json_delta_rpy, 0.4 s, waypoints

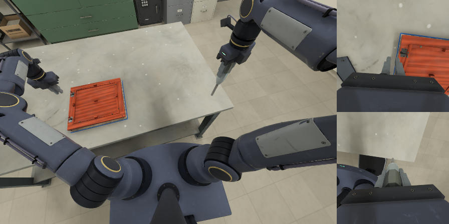R 373 -290 307, 0 1 -100, 37 -93 -1, 34. L 565 540 94, 0 0 -100, 15 -99 0, 12. Base. Camera 35 -9 691, 45 -7 -89, -16 -99 0

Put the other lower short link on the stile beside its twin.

{"right": {"position": {"x": 0.0, "y": -0.1, "z": 1.1}, "rotation": {"roll": 0.1, "pitch": 0.0, "yaw": 0.0}, "grip": 0.01}, "left": {"position": {"x": 1.2, "y": -13.8, "z": 1.1}, "rotation": {"roll": 0.1, "pitch": 0.1, "yaw": 2.5}}, "base": {"forward": -0.1, "left": -0.1, "turn_left": 0.0}}
